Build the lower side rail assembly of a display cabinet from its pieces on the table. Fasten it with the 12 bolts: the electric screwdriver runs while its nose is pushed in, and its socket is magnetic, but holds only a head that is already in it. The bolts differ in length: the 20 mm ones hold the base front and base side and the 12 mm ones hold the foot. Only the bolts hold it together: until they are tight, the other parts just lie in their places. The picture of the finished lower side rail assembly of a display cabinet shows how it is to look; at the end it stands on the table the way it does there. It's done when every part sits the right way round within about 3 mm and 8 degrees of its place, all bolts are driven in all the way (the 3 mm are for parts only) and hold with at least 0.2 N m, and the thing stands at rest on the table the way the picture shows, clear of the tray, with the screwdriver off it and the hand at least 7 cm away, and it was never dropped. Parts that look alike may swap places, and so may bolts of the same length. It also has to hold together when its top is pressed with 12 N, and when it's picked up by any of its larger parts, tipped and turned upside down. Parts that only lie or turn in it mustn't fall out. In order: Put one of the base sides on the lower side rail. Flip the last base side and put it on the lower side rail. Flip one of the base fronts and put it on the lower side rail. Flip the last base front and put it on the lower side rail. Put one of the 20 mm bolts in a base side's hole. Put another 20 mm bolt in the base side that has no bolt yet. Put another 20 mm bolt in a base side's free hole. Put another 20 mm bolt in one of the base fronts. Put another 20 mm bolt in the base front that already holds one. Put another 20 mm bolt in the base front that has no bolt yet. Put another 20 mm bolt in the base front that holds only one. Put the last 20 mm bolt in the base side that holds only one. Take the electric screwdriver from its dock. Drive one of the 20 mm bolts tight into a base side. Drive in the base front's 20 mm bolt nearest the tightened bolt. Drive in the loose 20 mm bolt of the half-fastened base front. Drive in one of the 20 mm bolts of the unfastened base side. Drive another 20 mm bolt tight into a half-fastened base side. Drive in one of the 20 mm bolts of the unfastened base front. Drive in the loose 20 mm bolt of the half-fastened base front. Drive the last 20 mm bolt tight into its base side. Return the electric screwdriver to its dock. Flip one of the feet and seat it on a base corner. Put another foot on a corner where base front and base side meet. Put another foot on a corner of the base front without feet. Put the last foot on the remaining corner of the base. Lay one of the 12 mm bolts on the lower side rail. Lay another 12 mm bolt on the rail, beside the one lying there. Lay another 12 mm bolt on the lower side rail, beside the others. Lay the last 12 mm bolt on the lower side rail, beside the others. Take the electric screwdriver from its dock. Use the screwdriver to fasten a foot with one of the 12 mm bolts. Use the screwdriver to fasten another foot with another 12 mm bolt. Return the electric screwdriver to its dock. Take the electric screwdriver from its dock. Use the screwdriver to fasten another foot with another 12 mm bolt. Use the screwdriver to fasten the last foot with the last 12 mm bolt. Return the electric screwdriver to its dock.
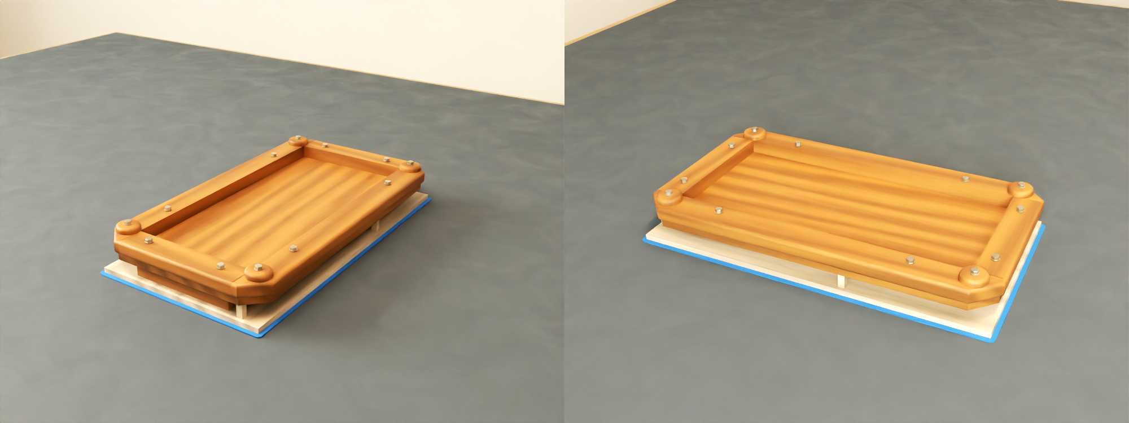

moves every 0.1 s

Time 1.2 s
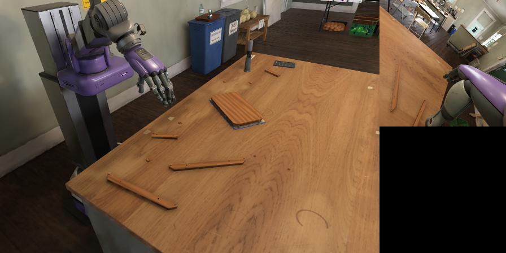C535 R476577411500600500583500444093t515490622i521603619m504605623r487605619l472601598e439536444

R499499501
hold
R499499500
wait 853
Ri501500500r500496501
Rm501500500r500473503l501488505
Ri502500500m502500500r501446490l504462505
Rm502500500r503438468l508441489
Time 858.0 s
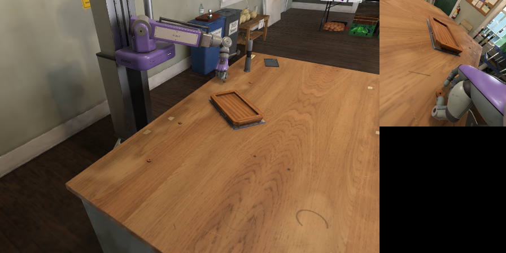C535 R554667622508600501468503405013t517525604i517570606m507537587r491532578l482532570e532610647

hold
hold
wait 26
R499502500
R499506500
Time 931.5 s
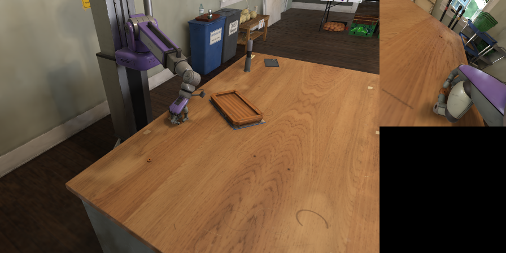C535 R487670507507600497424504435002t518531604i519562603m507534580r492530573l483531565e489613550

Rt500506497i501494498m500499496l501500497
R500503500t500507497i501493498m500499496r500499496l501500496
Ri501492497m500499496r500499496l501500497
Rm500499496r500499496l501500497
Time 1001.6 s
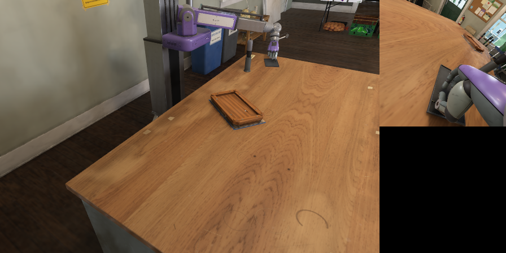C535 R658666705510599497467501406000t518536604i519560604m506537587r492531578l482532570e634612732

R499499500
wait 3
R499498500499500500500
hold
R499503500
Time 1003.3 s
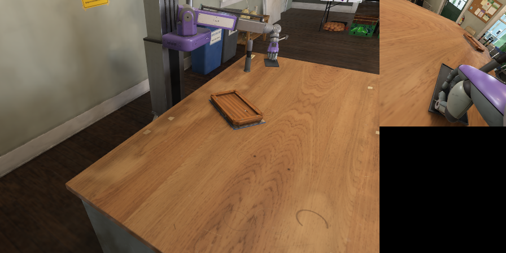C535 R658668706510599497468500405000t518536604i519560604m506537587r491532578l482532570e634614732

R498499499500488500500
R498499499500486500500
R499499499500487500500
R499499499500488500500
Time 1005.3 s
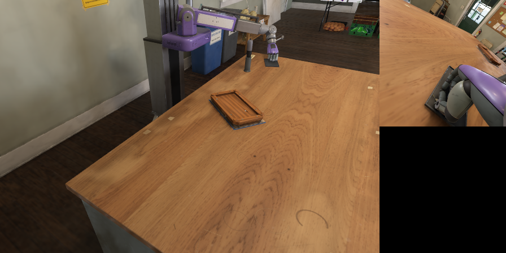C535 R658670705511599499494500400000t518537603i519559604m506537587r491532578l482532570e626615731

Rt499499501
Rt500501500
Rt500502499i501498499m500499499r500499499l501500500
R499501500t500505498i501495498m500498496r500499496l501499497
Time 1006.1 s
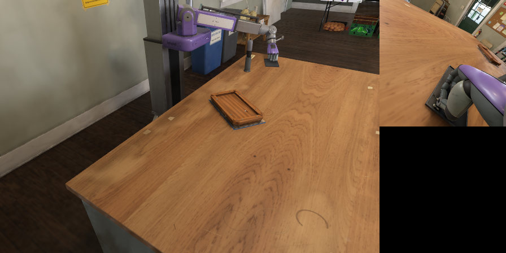C535 R658670705511599499494500400000t518542602i520554601m506534582r492530574l483531565e626615731

R499501499i500499500m500499496r500499496
Rt500503499i500498499m500499496r500499496l500500498
Rt501503499m500499496r500499496l501500498
Rr500499496
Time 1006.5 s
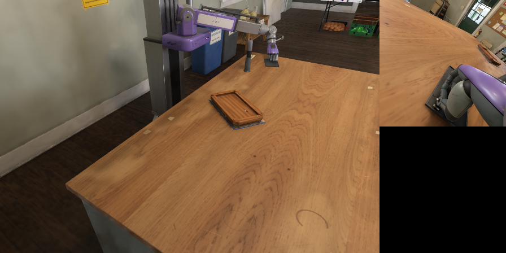C535 R658670705511599499494500400000t518542602i520554601m507533577r492529570l483530562e626615731

Rm500500497r500500496l500501499
Rt501504499i501497499m500500497r500500496l500501499
Rm500500497r500500496l500501499
Rm500500497r500500496l500500498
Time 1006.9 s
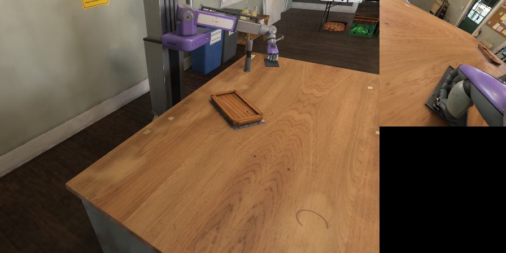C535 R658670705511599499494500400000t518542602i520554602m507532573r492529567l483531559e626615731

Rm500500497
Rr500500497
R497494496
R495484490
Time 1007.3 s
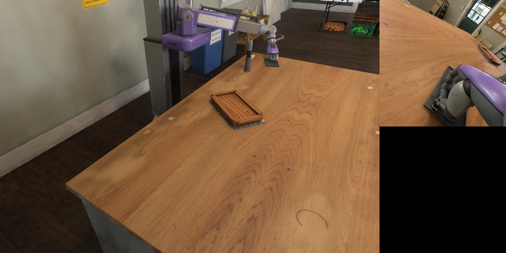C535 R657669704511599499494500400000t518543603i520554602m507532570r492529564l483531557e625615731

R489475478500501500500t500504498
R482472466500503500500i500496498
R477473459500504500500
R477475457500503500500
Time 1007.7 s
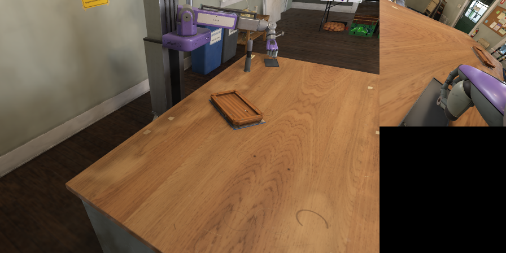C535 R651659693511599499491500400000t518543603i520554602m507532570r492529564l483531557e620606721

R477477456500503500500
R477479455500503500500
R476481454500504500500
R476484454500504501500
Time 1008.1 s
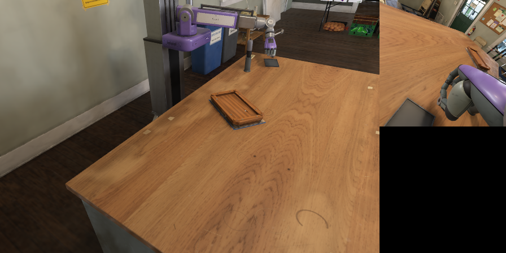C535 R641650672511599499486501401000t518543603i520554603m507532570r492529564l483531557e612598706

R476486453499504501500
R475488452499503500500
R474491452499503500500
R474493452499504500500
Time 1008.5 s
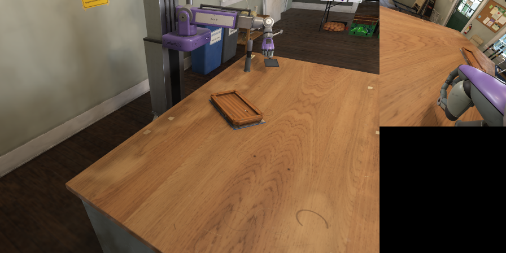C535 R631646653510599499482501402000t518543603i520554603m507532570r492529564l483531557e604594690

R475495452499504500500
R475497452500504500500
R474498451500504500500
R474499451499504500500
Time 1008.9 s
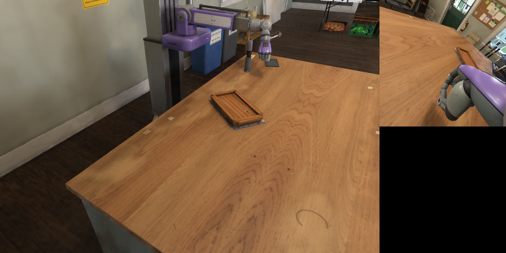C535 R621645633510599499476501403000t518543603i520554603m507532570r492529564l483531557e597593674

R474500452499503500500
R474500452499503500500
R474500452499504500500
R475500452499504500500
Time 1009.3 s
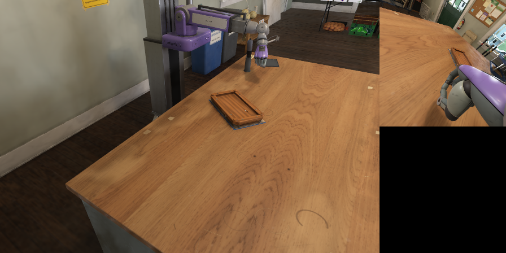C535 R610645613510599498472501404000t518543603i520554603m507532570r492529564l483531557e590593658

R475500452500504500500
R475499452500504500500
R475499452499504500500
R475500452499503500500
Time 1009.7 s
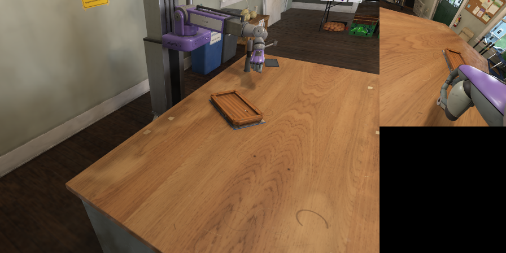C535 R600645593510599497467501406000t518543603i520554603m507532570r492529564l483531557e583593641

R475502452499503501500
R475503452499504501500
R475505452499504500500
R475506452500504500500t501505497
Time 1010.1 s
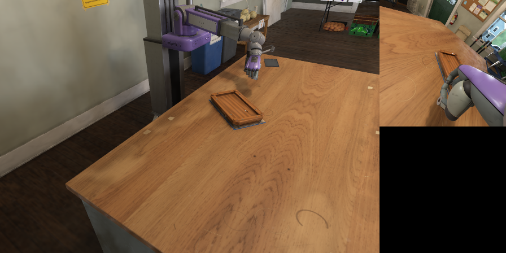C535 R590647573509600497462501407000t518543603i520554603m507532570r492529564l483531557e577595623

R475508452499503500500
R476510453499503500500
R475512454499504500500
R475513453500504500500
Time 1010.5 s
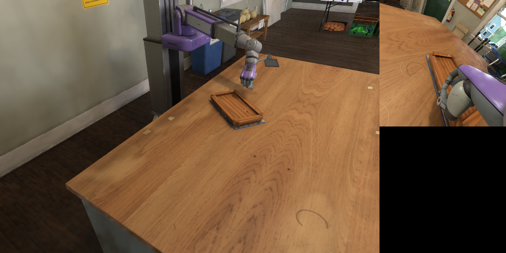C535 R580651553509600497457501409000t518543603i520554603m507532570r492529564l483531557e571598605

R476515454499503500500
R478516455499503500500
R479516457499503500500
R481514461499503500500
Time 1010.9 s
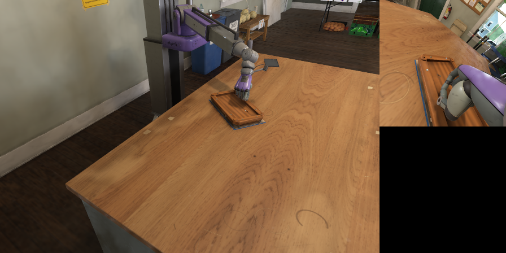C535 R571658535509600496454501411000t518543603i520554603m507532570r492529564l483531557e565604588

R485513471
R492511484499502500500
R496510493
R499509498
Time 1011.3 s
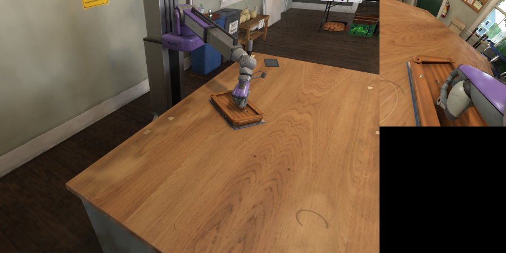C535 R568662528509599496452501412000t518543603i520554603m507532570r492529564l483531557e562609579

R500506500
Ri501497498
R500500501
hold
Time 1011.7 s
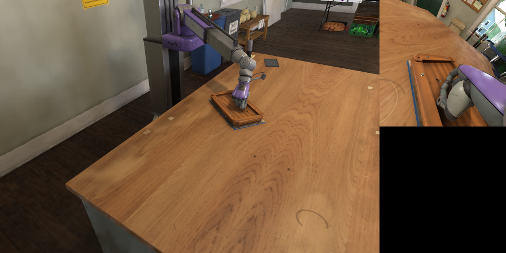C535 R568664528509599495452500412000t518543603i520554603m507532570r492529564l483531557e562610579

hold
Rt500503497
Rt500501499i500499499r500500499
Rt500499500i500501500r500500501
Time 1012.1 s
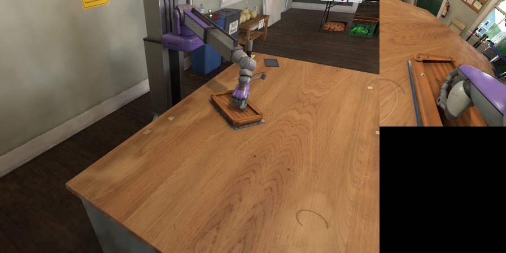C535 R568664528509599495452500412000t518543603i520554602m507532570r492529564l483531557e562610579

Rr499500500
Rr500500499
Rt500496501i499504501m500501504r500500503l500500502
Rm500502509l500501508
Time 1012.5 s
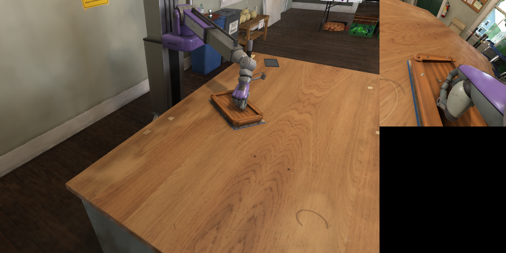C535 R568664528509599495452500412000t518541603i520557603m507533572r492529566l483530558e562610579

Rr499502509l500500506
Rt499498501m499503509l500500506
Rt499497501i499502501m499502507r499501506l500500505
Rt500496502r500501503
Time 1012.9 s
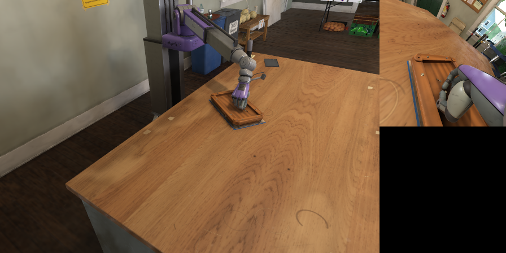C535 R568664528509599495452500412000t517538604i519559604m506535583r491530575l482531566e563610579

Rm500500502
Rt500497500l500501502
R500499501t500496501i500501500m500500501r500500501l500501502
R500498501t500496500m500501502l500501502
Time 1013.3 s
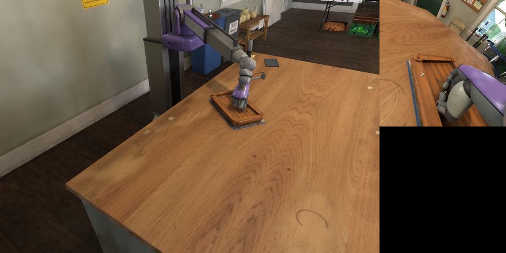C535 R568664528509599495452500412000t517535604i519560604m506535585r492531577l482531568e562610579

R500495501i500501500r500500501l500501502
R500492501r500500501l500501502
R500488501m500500501l500501502
R500486501
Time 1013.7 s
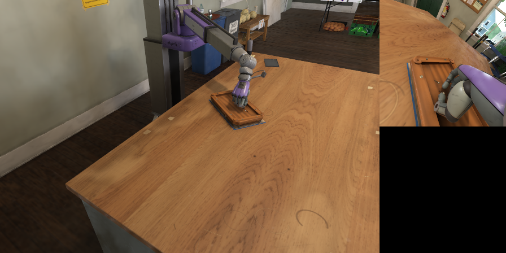C535 R568661528509599495452500412001t517533604i519561604m506536586r492531578l482532570e562608579

R499490500t501501500
R499495500t500502500
hold
hold
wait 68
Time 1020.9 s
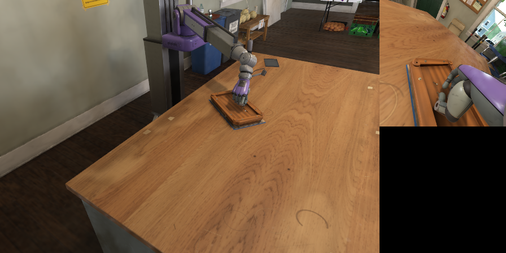C535 R568659528509599495452500412000t517534604i519561604m506536587r492531578l482532570e562606579

R501494502
R503483506500499500500t500503498i500497498m500500499r500500499l501500500
R507478516500498500500t501507496i501493496m500498496r500499496l501499497
R514481531500496500500t501511494i502490494m500498496l501499496
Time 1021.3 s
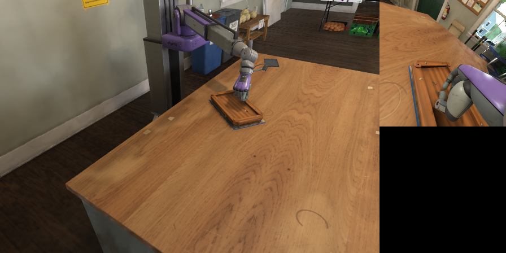C535 R570653532509599495453500412000t518539601i519556602m506535584r492531576l482532568e563602582

R521486542500496499500t500499502i500502502m500501501r500500501l500500501
R524488548500497498500t499495502m500501503
R523488549500499498500t500495503
R523489548500500497500m500501501
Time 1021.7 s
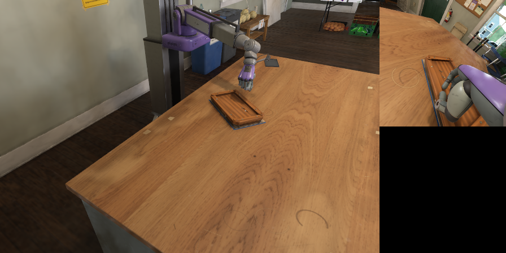C535 R579648552511599495457500410000t518537603i519560604m506536586r492531578l482532570e568597600

R524489547501501497500t500499501
R524489547501502497500
R524490548502502497500
R524493548502502498500
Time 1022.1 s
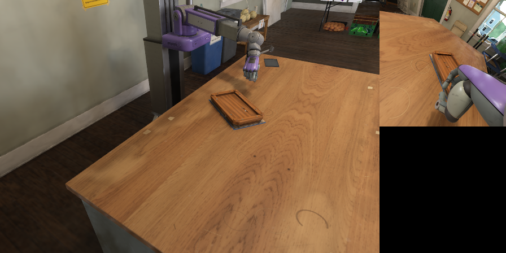C535 R589644571515599496454503411000t518536604i519560604m506537586r492531578l482532570e574593617

R524495548502501498500
R525497548502501498500
R525498548502501498500
R525499548502501499500
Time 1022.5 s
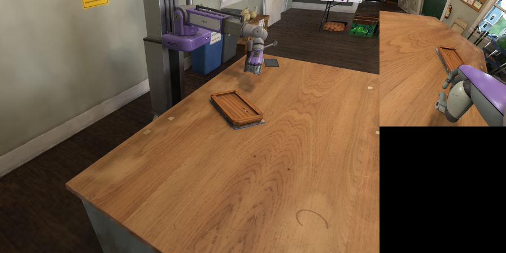C535 R600643591517598497453506412000t518536604i519560604m506537586r492531578l482532570e582592634

R524499548502501499500
R524500547502500499500
R524500547502500499500
R524499548502500499500
